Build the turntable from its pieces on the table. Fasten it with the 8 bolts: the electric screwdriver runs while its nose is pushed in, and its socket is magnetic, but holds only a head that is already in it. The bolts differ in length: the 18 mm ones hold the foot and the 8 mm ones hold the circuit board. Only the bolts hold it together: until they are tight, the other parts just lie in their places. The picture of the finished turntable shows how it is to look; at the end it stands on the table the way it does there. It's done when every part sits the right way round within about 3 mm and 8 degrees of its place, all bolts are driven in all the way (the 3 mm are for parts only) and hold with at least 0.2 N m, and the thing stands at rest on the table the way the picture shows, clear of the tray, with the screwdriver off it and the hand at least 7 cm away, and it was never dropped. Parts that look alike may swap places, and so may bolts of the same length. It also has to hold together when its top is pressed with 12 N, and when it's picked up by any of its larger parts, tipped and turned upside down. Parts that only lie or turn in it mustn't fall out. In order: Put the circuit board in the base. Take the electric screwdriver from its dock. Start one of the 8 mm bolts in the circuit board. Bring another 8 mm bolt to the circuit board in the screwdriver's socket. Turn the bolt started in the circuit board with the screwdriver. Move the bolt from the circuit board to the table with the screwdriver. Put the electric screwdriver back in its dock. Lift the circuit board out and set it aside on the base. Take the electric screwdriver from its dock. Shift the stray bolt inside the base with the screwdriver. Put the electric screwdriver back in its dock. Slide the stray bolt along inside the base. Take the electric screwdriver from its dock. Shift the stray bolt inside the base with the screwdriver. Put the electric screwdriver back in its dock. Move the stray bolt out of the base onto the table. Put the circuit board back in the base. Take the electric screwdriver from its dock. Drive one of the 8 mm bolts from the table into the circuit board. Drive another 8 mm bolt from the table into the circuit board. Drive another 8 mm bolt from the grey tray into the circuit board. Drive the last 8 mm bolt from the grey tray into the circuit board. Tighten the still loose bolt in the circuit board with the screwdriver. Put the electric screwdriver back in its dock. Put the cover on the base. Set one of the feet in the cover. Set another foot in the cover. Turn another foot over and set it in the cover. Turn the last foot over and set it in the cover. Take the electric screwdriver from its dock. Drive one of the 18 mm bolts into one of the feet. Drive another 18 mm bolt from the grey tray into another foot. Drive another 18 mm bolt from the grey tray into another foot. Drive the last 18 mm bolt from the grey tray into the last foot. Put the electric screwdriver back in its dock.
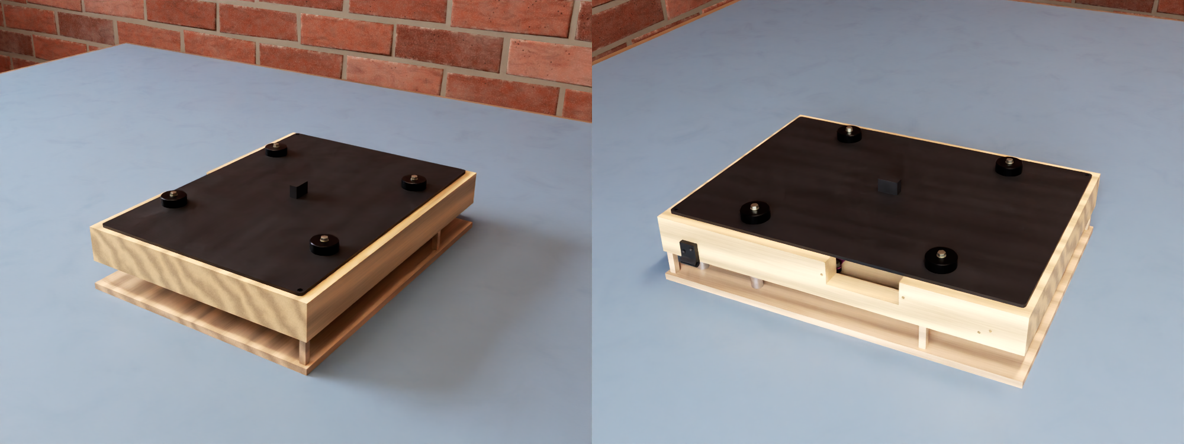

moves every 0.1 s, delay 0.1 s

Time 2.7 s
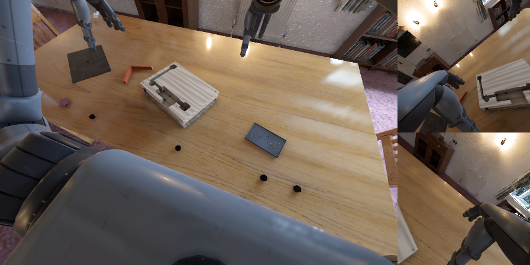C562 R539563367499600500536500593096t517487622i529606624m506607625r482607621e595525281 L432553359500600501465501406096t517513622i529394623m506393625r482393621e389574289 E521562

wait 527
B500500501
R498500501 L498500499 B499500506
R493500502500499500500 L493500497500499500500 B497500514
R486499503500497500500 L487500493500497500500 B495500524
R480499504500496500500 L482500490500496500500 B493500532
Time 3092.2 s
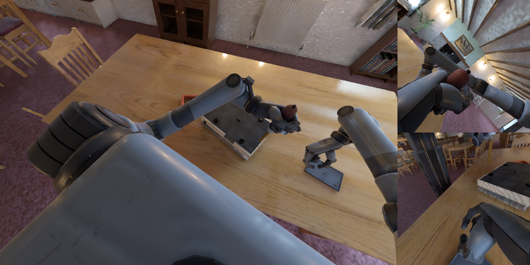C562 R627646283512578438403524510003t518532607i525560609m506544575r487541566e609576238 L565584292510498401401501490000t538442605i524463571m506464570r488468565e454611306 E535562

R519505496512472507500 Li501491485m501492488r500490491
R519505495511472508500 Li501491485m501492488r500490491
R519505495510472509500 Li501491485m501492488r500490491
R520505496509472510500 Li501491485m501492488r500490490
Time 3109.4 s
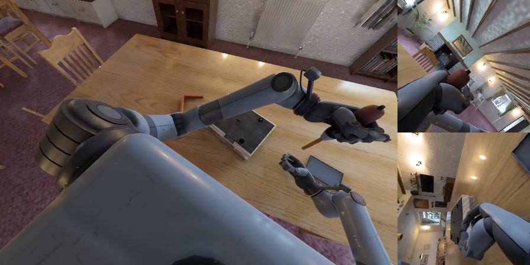C562 R587637291414471542524550583000t518539607i524550609m506544568r487542560e593598177 L590565276510498401401501490000t538442605i524463571m506464570r488468564e478605311 E535562

Li500491486m501492489r500490491
Li500491486m501492489r500490491
Li500491486m501492489r500490491
Li500491486m501492488r500490491
Li500491485m501492488r500490491
Li500491485m501492488r500490490
Li500491486m501492488r500490490
Li500491486m501492488r500490490
Li500491486m501492489r500490491
Li500491486m501492489r500490491
Li500491486m501492488r500490491
Li500491486m501492488r500490491
Li500491486m501492488r500490491
Li500491486m501492488r500490490
Li500491485m501492488r500490490
Li500491485m501492488r500490490
Li500491486m501492489r500490491
Li500491486m501492489r500490491
Li500491486m501492489r500490491
Li500491486m501492488r500490491
Li500491486m501492488r500490491
Li500491486m501492488r500490490
Li500491486m501492488r500490490
R499498500500499500500 L500501500i500491486m501492489r500490490
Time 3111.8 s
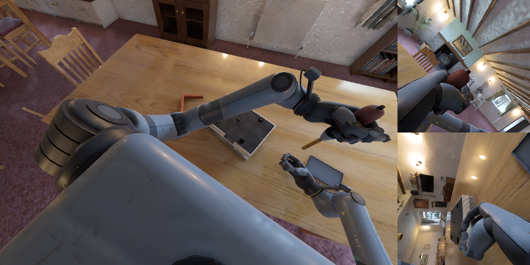C562 R587637291414471542524550583000t518539607i524550609m506544568r487542560e593598177 L590565276510498401401501490000t538442605i524463571m506464570r488468564e478605311 E535562

R499495500499497499500 L501504500i500491486m501492489r500490491
R500491501499495498500 L501509500i500491486m501492489r500490491
R501486500498492498500 L500517499i500491486m501492488r500490491
R501484500497491498500 L499523499i500491486m501492488r500490491e492505496
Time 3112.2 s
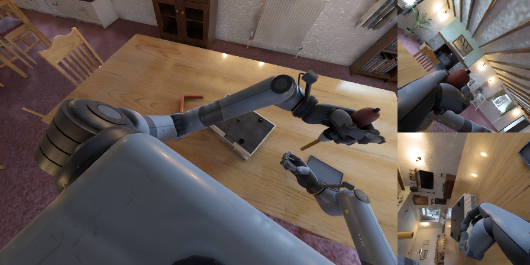C562 R587634291411473537520551584000t518539607i524550609m506544568r487542560e595596178 L590568276510498401401501490000t538442605i524463571m506464570r488468564e478605310 E535562

R501487500498492498500 L499526499i500491486m501492488r500490491e491504498
R500492500499495499500 L500524499i500491486m501492488r500490490e493503499
R500496500 L500518499500500501500i500491486m501492488r500490490e495501502
L500509499i500491486m501492488r500490490e496498504
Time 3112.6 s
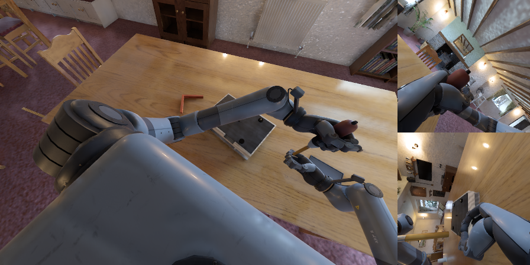C562 R587629291407476529512553584000t518539607i524550609m506544568r487542560e600592179 L590580276510498401401501490000t538442605i524463571m506464570r488468564e474607309 E535562

L499503499501500500500i500491486m501492489r500490491
L499500500i500491486m501492489r500490491
Li500491486m501492489r500490491
Li500491486m501492488r500490491
Li500491486m501492488r500490491
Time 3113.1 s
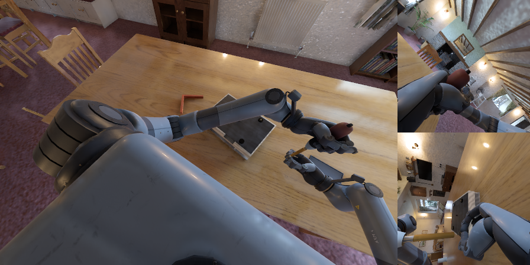C562 R587630291407476529512553584000t518539607i524550609m506544568r487542560e600592179 L590581276510498401401501490000t538442605i524463571m506464570r488468564e474607309 E535562

Li500491486m501492488r500490491
Li500491486m501492489r500490490
Li500491486m501492489r500490490
Li500491486m501492488r500490490
Li500491486m501492488r500490491
Li500491486m501492489r500490491
Li500491486m501492489r500490491
Li500491486m501492488r500490491
Li500491486m501492488r500490491
Li500491486m501492488r500490490
Li500491486m501492488r500490490
Li500491486m501492488r500490490
Li500491486m501492489r500490491
Li500491486m501492489r500490491
Li500491486m501492489r500490491
Li500491486m501492488r500490491
Li500491486m501492488r500490491
Li500491486m501492488r500490491
Li500491486m501492489r500490490
Li500491486m501492489r500490490
Li500491486m501492488r500490490
Li500491486m501492488r500490491
Li500491486m501492489r500490491
Li500491486m501492489r500490491
Li500491486m501492488r500490491
Li500491486m501492488r500490491
Li500491486m501492488r500490490
Li500491486m501492488r500490490
Li500491486m501492489r500490490
Li500491486m501492489r500490491
Li500491486m501492489r500490491
Li500491486m501492488r500490491
Li500491486m501492488r500490491
Li500491486m501492488r500490491
Li500491486m501492489r500490490
Li500491486m501492489r500490490
Li500491486m501492488r500490490
Li500491486m501492488r500490491
Li500491486m501492489r500490491
Li500491486m501492489r500490491
Li500491486m501492488r500490491
Li500491486m501492488r500490491
Li500491486m501492488r500490490
R499498500 Li500491486m501492488r500490490
R499496499500502500500 Li500491486m501492489r500490490
R499494499 Li500491486m501492489r500490491
R499493499 Li500491486m501492489r500490491
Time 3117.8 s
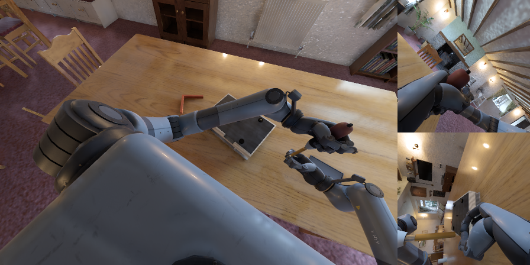C562 R587629291408476531514553584000t518539607i524550609m506544568r487542560e599591178 L590581276510498401401501490000t538442605i524463571m506464570r488468564e474607309 E535562

R500494500 Li500491486m501492488r500490491
R500496500 Li500491486m501492488r500490491
R500497500 Li500491486m501492488r500490491
R499498501 Li500491486m501492489r500490491
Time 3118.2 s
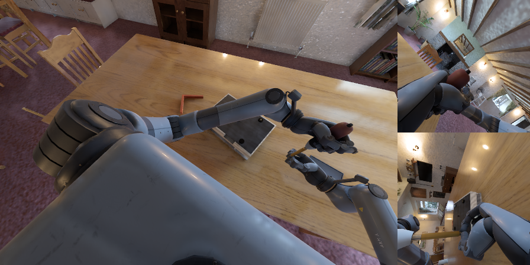C562 R587626291408476531514553584000t518539607i524550609m506544568r487542560e600590177 L590581276510498401401501490000t538442605i524463571m506464570r488468564e474607309 E535562

Li500491486m501492489r500490490
R498499501 Li500491486m501492488r500490490
R497500501 Li500491486m501492488r500490491
R497500500 Li500491486m501492489r500490491
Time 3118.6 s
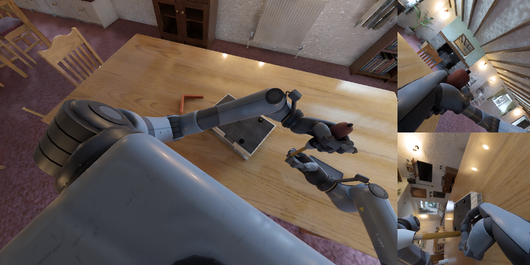C562 R587626291408476531514553584000t517539607i524550609m506544568r487542560e600591177 L590581276510498401401501490000t538442605i524463571m506464570r488468564e474607310 E535562

R498499499499500497500 Li500491486m501492489r500490491
R500498499498500492500 L500499499500500499500i500491486m501492489r500490491
R501498499497500489500 Li500491486m501492489r500490491
R502498500496500489500 Li500491486m501492489r500490491
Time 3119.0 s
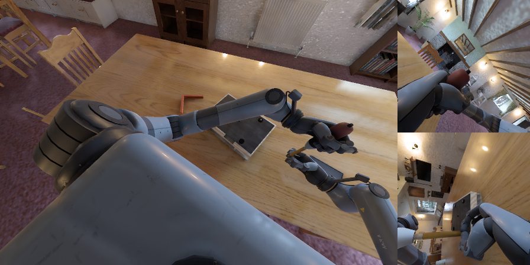C562 R587626291406484531518553583000t517539607i524550609m506544568r487542560e602587176 L590581276511498401401500489000t538442605i524463571m506464570r488468564e474607310 E535562

R502497500496500490500 Li500491486m501492489r500490491
R502497500497501492500 Li500491486m501492489r500490491
R502498499498500494500 Li500491486m501492489r500490491
R501499499499500497500 Li500491486m501492489r500490491
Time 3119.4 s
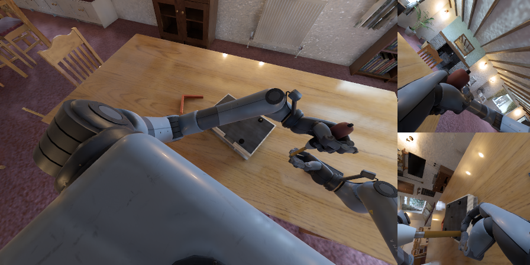C562 R588626291405498532526555580000t517539607i524550609m506544568r487542560e605581174 L590581276511498401401501489000t538442605i524463571m506464570r488468564e474607309 E535562

Li500491486m501492489r500490491
Li500491486m501492489r500490491
Li500491486m501492489r500490491
Li500491486m501492488r500490491
Li500491486m501492488r500490491
Li500491486m501492488r500490491
Rm500500499 Li500491486m501492489r500490491
